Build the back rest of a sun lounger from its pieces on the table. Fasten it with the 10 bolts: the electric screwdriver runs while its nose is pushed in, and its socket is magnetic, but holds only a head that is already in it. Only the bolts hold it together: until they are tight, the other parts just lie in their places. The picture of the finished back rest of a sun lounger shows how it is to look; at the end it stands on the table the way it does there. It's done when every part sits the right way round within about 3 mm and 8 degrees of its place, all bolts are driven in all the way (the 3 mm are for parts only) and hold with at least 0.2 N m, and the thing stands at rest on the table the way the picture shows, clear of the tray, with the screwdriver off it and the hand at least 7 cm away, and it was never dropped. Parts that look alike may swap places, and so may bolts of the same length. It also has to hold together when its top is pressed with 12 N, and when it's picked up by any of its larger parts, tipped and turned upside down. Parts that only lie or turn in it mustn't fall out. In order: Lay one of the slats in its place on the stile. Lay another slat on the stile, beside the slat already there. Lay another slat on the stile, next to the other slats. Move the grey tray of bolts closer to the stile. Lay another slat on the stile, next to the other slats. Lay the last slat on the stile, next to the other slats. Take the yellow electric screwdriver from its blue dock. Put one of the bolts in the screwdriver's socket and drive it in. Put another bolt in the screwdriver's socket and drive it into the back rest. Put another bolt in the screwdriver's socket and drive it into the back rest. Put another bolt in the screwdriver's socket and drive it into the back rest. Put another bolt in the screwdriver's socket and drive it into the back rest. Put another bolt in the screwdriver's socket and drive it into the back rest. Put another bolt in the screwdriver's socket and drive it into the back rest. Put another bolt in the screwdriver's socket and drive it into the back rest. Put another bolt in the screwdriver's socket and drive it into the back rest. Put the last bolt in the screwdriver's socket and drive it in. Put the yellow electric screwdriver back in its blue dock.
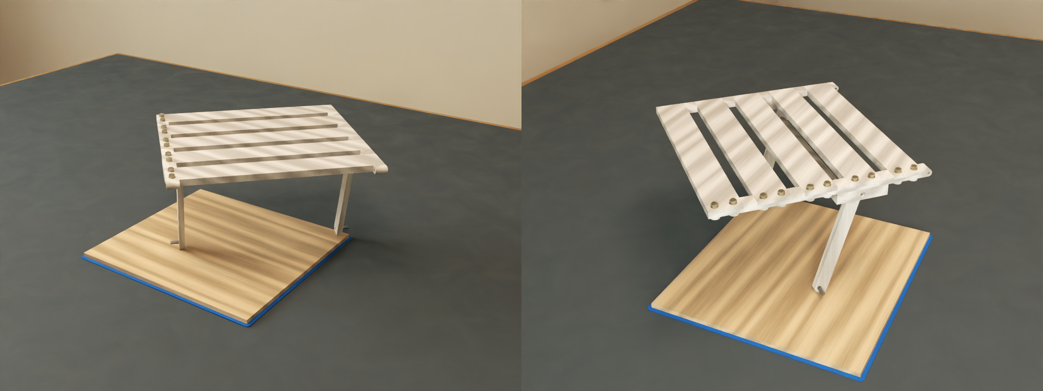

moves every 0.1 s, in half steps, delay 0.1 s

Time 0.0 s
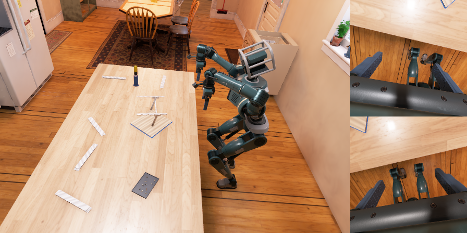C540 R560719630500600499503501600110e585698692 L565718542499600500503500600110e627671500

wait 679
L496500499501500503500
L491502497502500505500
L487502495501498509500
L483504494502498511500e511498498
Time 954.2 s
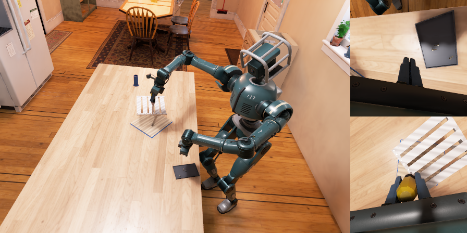C540 R481731562472596508530500595028e535679620 L536769485502596529463528411002e601702437

R500512500 L451484548510534525500
L450482550508534526500
L452482551507534528500
L453482549506534530500
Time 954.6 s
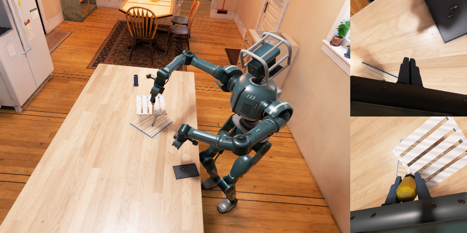C540 R481731562472596509530500595028e535679621 L526766495493594535440524424002e597703442

L451480548506534532500
L455476543504534531500
L463478538502532530500
L475482527502526524500
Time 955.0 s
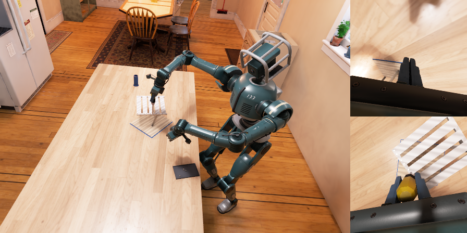C540 R481731562472596508530500595028e535679621 L515761505480589541416506446002e593704449

L485488518501516515500
L491494507501508509500
hold
L500502500
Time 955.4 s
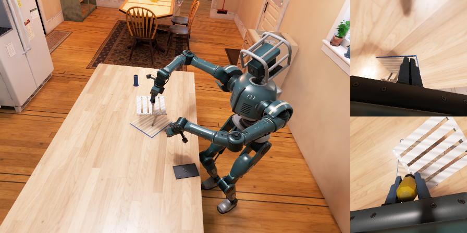C540 R481731562472596508530500595028e535679621 L514759507477587544412500453002e593705449

hold
hold
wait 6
R496508505495500496500
R491506514488500493500
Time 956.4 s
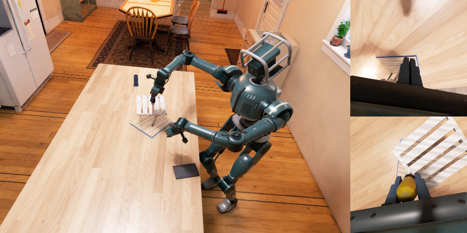C540 R481731562472596508530501595028e535679621 L514759508477587544412500453002e593705449

R488506521479500488500
R485508529471500485500
R484510533467500484500
R484512533467500484500
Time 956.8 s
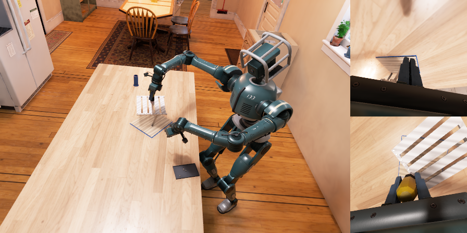C540 R478731567482598491531514594028e538683628 L514759508477587544412500453002e593705449

R482514532467500484500e513514524
R483514530471502485500
R487506523479502488500
R492492516
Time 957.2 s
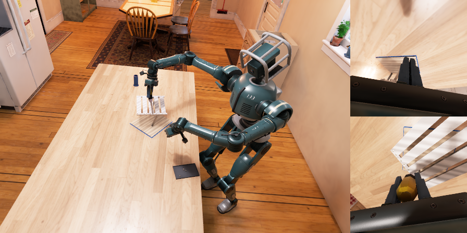C540 R475734574494595469534531589028e540686632 L514759508477587544412500453002e593705449

R494480511497500501500
R494474511
R497480509
R499490504 L500500500
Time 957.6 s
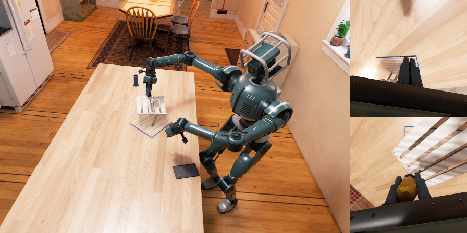C540 R473731576494594467534533588028e541685632 L514759508477587544412500453002e593705449

hold
hold
hold
hold
hold
hold
hold
hold
R500498500
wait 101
R501494498
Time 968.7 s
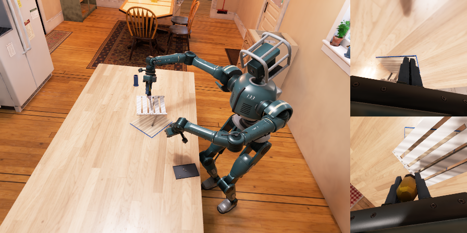C540 R473730577494594467534533588028e541685632 L513759508477587544412500453002e593705449

R504484495
R509470486498498499500
R520456469
R529452449498498499500
